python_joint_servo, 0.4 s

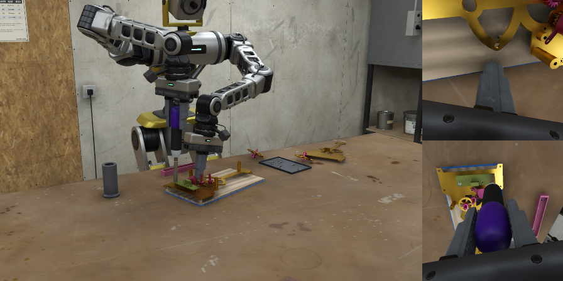R joints 114 36 -123 79 -67 80 97, 516 -244 198, -4 -3 -100, -89 -45 5, 35. L joints 71 -10 -93 58 -106 68 69, 456 -149 19, 7 -21 -98, -1 -98 21, 0. Torso joints 374. Base. Camera 1568 -702 450, -85 46 -25, 47 88 -1
right.servo_j([1.996, 0.632, -2.147, 1.377, -1.164, 1.397, 1.700])
right.gripper.move(0.035)
left.servo_j([1.243, -0.169, -1.615, 1.010, -1.843, 1.194, 1.205])
left.gripper.move(0.000)
torso.move(0.374)
base.move(0.000, 0.000, 0.000)

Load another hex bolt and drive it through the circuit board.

right.servo_j([1.995, 0.634, -2.145, 1.374, -1.164, 1.392, 1.696])
right.gripper.move(0.025)
left.servo_j([1.224, -0.175, -1.625, 0.984, -1.844, 1.185, 1.191])
